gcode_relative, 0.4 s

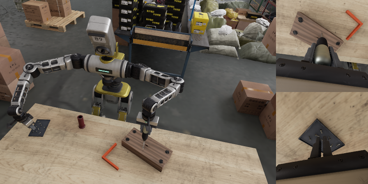R 442 -410 44, -20 9 -98, -33 -94 -1, 7. L 439 357 255, 0 0 -100, -7 -100 0, 36. Base. Camera 1074 384 1077, -75 -11 -65, -20 98 7

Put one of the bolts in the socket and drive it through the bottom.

T1 G91 G1 X0.2 Y-0.1 Z-4.2 A0.0 B0.0 C0.0 S8.6
T2 G91 G1 X0.0 Y0.0 Z0.0 A0.0 B0.0 C0.0 S25.6
